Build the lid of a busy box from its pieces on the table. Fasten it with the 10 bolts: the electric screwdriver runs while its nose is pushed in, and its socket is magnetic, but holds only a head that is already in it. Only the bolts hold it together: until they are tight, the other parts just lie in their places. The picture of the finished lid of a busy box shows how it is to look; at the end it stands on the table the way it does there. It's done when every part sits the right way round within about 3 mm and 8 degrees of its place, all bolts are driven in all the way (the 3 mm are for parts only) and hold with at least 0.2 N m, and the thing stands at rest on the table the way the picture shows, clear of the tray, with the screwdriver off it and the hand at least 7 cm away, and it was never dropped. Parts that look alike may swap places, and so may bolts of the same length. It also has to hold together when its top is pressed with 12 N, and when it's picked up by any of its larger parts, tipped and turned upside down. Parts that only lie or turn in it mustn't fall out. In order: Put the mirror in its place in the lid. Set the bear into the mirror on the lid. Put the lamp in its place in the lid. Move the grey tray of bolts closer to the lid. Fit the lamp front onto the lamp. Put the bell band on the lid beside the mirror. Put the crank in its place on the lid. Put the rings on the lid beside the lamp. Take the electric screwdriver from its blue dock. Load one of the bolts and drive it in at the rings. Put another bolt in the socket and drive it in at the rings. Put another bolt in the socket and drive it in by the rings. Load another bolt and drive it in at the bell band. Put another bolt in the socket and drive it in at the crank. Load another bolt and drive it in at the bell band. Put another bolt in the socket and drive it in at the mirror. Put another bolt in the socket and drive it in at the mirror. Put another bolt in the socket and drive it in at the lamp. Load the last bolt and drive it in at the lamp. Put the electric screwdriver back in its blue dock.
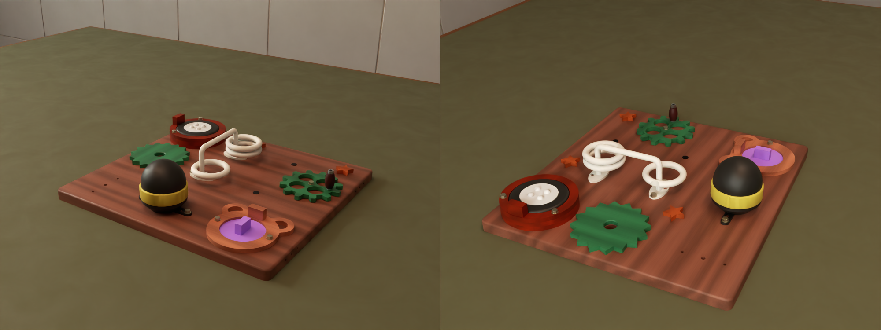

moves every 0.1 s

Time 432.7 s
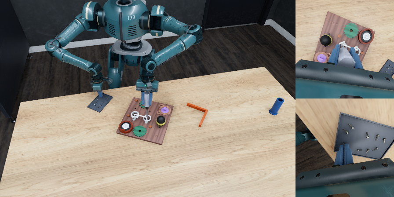C546 R425763512496600503495503400002e356693544 L497725456498594466401504517028e558655517

R500502499500500500500
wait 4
R500499500
R500494499
R504487496500500496500 L501503500
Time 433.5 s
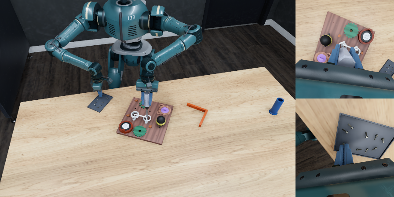C546 R425761511497600503495503400002e356692544 L497725456498594466401504517028e558655517

R509481492499501491500 L501504500
R515481486498502485500e492495505 L500505500e498498499
R521484480497502478500 L500505499
R526487475497502473500
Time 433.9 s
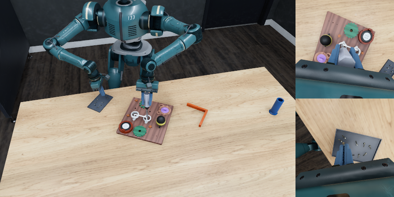C546 R433753504524597500494501400002e353691546 L497726456498594466401503517028e558655517

R527489473497502470500
R529489472496503469500
R530489471496503468500 L500505500
R530489471497502468500
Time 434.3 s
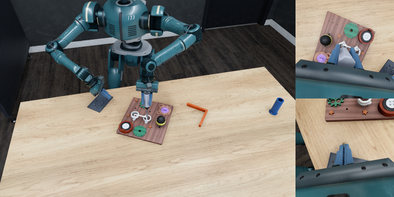C546 R445746492564577494491500400002e353699550 L497726456498594466401504516028e558655517

R528489471497502468500
R527488472497503468500
R526487473497503468500
R523488475498502471500
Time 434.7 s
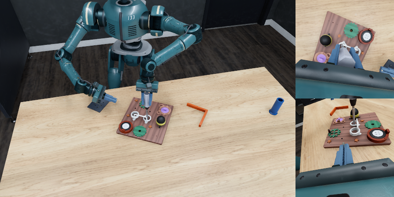C546 R455739480592538489488502401002e363714552 L497726456498594466401504516028e558655517

R520489477498501474500
R515492483498501481500
R510495489499501487500
R505497494500500493500 L500505500
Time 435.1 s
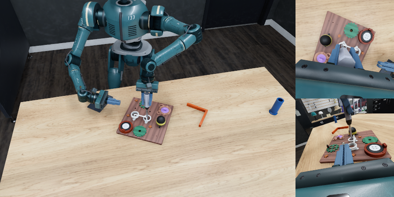C546 R460735474598514488487503401002e376722550 L497726456498594466401504516028e558655517

hold
R501500499500500500500
hold
hold
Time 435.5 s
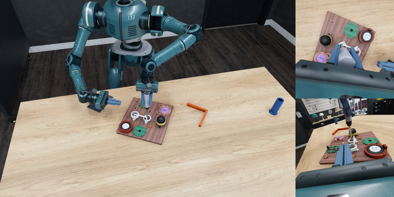C546 R460735474598513488488503401002e377723550 L497726456498594466401504516028e558655517

hold
hold
hold
L500505500
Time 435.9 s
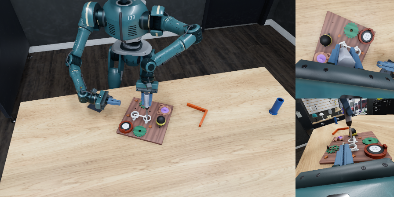C546 R460735474598513488488503401002e377723550 L497727456498594466401504517028e558655517

hold
hold
hold
hold
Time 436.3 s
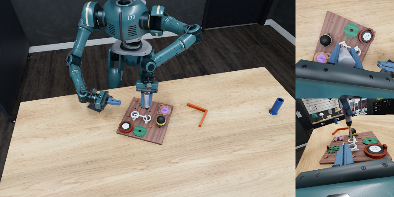C546 R460735474598513488488503401002e377723550 L497727456498594466401504517028e558655517

L500505500
hold
hold
hold
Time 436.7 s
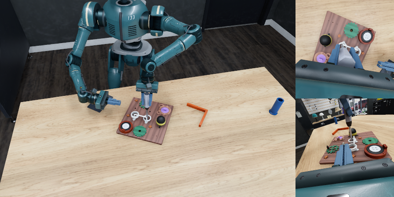C546 R460735474598513488488503401002e377723550 L497727456498594466401504517028e558655517

hold
L500505499
hold
hold
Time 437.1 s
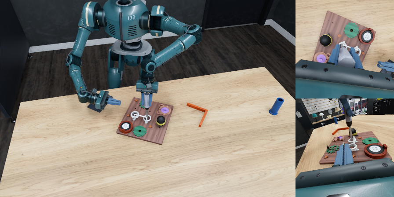C546 R460735474598513488488503401002e377723550 L497727456498594466401504517028e558655516

hold
hold
hold
hold
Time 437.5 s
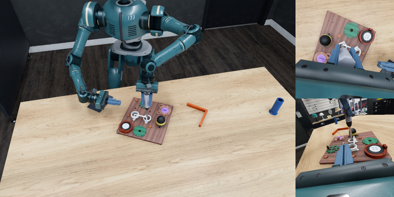C546 R460735474598513488488503401002e377723550 L497727456498594466401504517028e558655516

hold
hold
hold
hold
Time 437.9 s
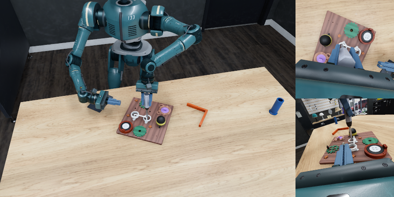C546 R460735474598513488488503401002e377723550 L497727456498594466401504517028e558655516

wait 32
L500502499
L500485500
L500463500
L491454503
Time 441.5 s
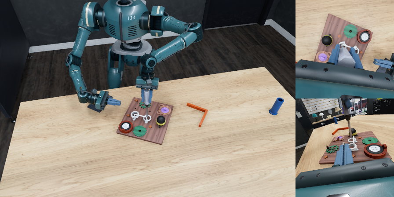C546 R460735474598513488488503401002e377723550 L497717456498594466401504516028e559653517

L478460507
L467470511
L462475514
L458478516e471482492
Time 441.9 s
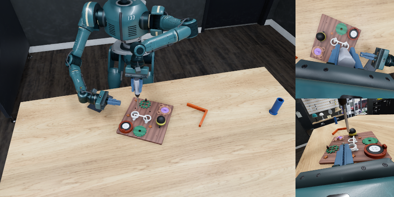C546 R460735474598513488488503401002e377723550 L482705461498594466401504516028e551646516

L455478516
L456480515
L458482514
L466490512
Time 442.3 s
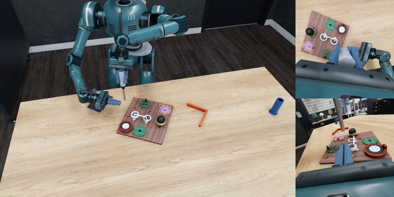C546 R460735474598513488488503401002e377722550 L463697467498594466401504516028e537639513

L475499509
L486507505
L494511502
L498512501
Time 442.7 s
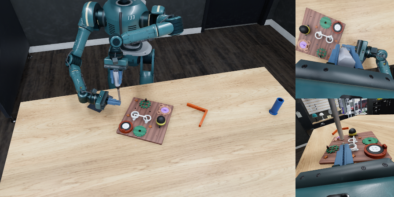C546 R460735474598513488488503401002e377722550 L458700469498594466401504516028e531640511

L499509501
L500507501
L500507500
L500506500
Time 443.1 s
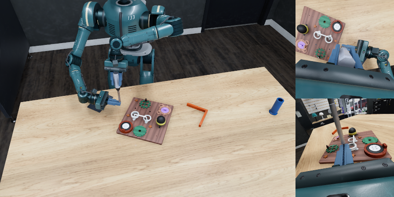C546 R460736474598514488487503401002e377722550 L458703469498594466401503516028e531641510

L500506500
L501506501
hold
hold
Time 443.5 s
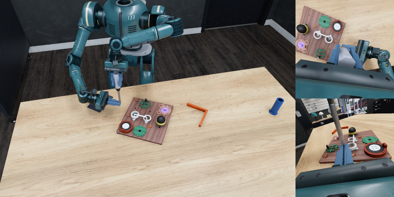C546 R460736474598514488487503401002e377722550 L458704469498594466401504516028e531642510

hold
L499502500
L500499500
L500499501
